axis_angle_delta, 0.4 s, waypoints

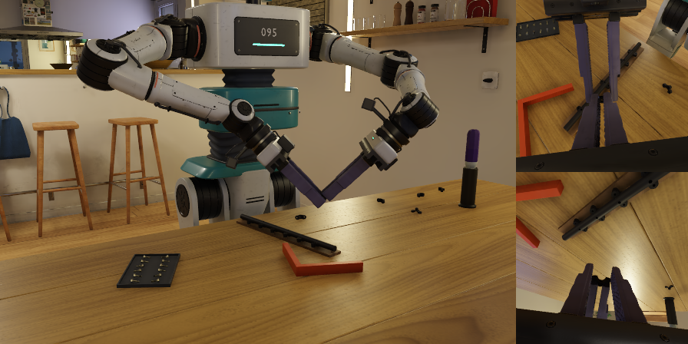R 441 -52 101, 45 55 -71, -77 64 0, 29. L 456 -34 115, -46 -54 -71, -80 59 7, 7. Base. Camera 1261 -707 379, -84 51 -20, 52 86 0

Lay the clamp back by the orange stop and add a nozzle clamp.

right position: 0.0 0.0 0.0; rotation: -0.50 -0.86 0.01 0.4; gripper: 4.1
left position: 0.0 0.0 0.0; rotation: 0.51 0.83 0.21 0.1; gripper: 0.0
base: 0.0 0.0 0.0
